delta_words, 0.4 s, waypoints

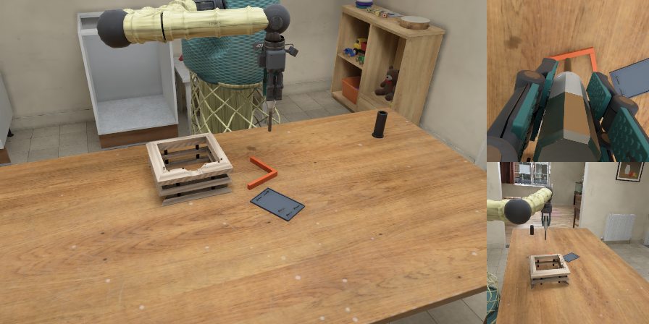R 101 525 1240, 1 100 1, 20 1 -98, 31. Base. Camera 816, 1 54 84, 100 -1 0

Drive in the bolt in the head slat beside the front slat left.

R left 145 up 4 near 82 cw 6 close 30 B500500500
